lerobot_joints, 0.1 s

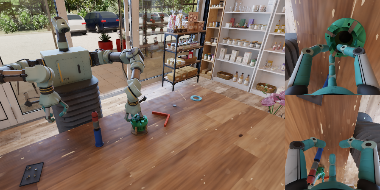R joints 110 45 -102 124 -109 101 77, 402 -192 959, 0 0 -100, -86 52 0, 40, tips 0 -28 132, 24 14 132, -24 14 132. L joints 104 20 -127 74 -93 102 46, 519 206 859, -32 17 -93, 79 59 -16, 26, tips 0 22 147, 16 -10 145, -19 -12 147. Torso joints 306. Base. Camera 1252 -254 1460, -72 52 -46, 59 81 -1
{"right_j1.pos": 110.1, "right_j2.pos": 45.1, "right_j3.pos": -102.3, "right_j4.pos": 124.3, "right_j5.pos": -108.5, "right_j6.pos": 100.9, "right_j7.pos": 77.0, "right_grip.pos": 28, "right_thumb_x.pos": 0.0, "right_thumb_y.pos": -27.9, "right_thumb_z.pos": 132.2, "right_index_x.pos": 24.0, "right_index_y.pos": 14.0, "right_index_z.pos": 132.3, "right_middle_x.pos": -24.4, "right_middle_y.pos": 13.9, "right_middle_z.pos": 132.1, "left_j1.pos": 103.5, "left_j2.pos": 20.3, "left_j3.pos": -127.4, "left_j4.pos": 73.6, "left_j5.pos": -92.6, "left_j6.pos": 101.5, "left_j7.pos": 45.7, "left_grip.pos": 18, "left_thumb_x.pos": 0.0, "left_thumb_y.pos": 22.0, "left_thumb_z.pos": 146.8, "left_index_x.pos": 16.3, "left_index_y.pos": -9.6, "left_index_z.pos": 145.1, "left_middle_x.pos": -18.7, "left_middle_y.pos": -12.5, "left_middle_z.pos": 146.8, "t1.pos": 305.9, "forward.pos": 0.0, "left.pos": 0.0, "turn_left.pos": 0.0}

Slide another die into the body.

{"right_j1.pos": 110.1, "right_j2.pos": 45.1, "right_j3.pos": -102.3, "right_j4.pos": 124.3, "right_j5.pos": -108.5, "right_j6.pos": 100.9, "right_j7.pos": 77.0, "right_grip.pos": 28, "right_thumb_x.pos": 0.0, "right_thumb_y.pos": -27.2, "right_thumb_z.pos": 132.4, "right_index_x.pos": 24.1, "right_index_y.pos": 14.1, "right_index_z.pos": 132.2, "right_middle_x.pos": -24.5, "right_middle_y.pos": 14.1, "right_middle_z.pos": 132.0, "left_j1.pos": 104.8, "left_j2.pos": 19.9, "left_j3.pos": -127.4, "left_j4.pos": 77.1, "left_j5.pos": -95.1, "left_j6.pos": 99.7, "left_j7.pos": 56.9, "left_grip.pos": 18, "left_thumb_x.pos": 0.0, "left_thumb_y.pos": 22.0, "left_thumb_z.pos": 146.8, "left_index_x.pos": 16.4, "left_index_y.pos": -9.7, "left_index_z.pos": 145.0, "left_middle_x.pos": -18.2, "left_middle_y.pos": -12.9, "left_middle_z.pos": 146.7, "t1.pos": 305.9, "forward.pos": 0.0, "left.pos": 0.0, "turn_left.pos": 0.0}
